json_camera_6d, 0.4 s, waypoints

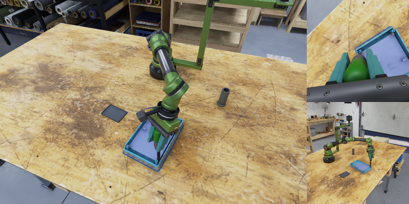R 9 139 631, -24 82 52, -63 -54 56, 36. Camera 1481, -2 -70 -72
{"arm": {"position": [0.009, 0.139, 0.631], "rotation": [-0.739, 0.189, -0.646, -0.628, -0.541, 0.560], "gripper": 0.036}}

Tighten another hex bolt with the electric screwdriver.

{"arm": {"position": [0.006, 0.147, 0.639], "rotation": [-0.733, 0.186, -0.654, -0.626, -0.560, 0.543], "gripper": 0.027}}
